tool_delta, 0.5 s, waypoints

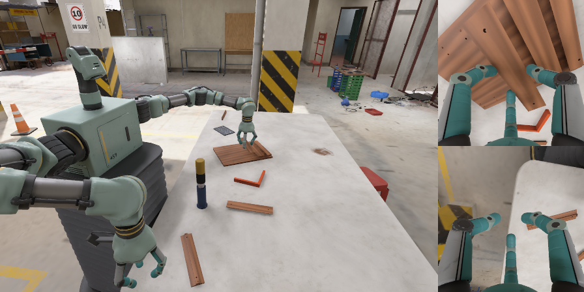R -190 532 348, 0 100 0, 50 0 86, 40, tips 0 -28 146, 24 14 146, -25 14 146. L 158 630 1221, 0 100 1, 96 0 26, 54, tips 0 37 147, 29 -18 147, -29 -17 146. Base. Camera 702, 0 47 88, 100 0 0

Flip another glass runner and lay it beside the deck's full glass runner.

R500500500500500500501i500500500m500500500 L520504518500501496485t500491498i499506499m501506499 B500500500
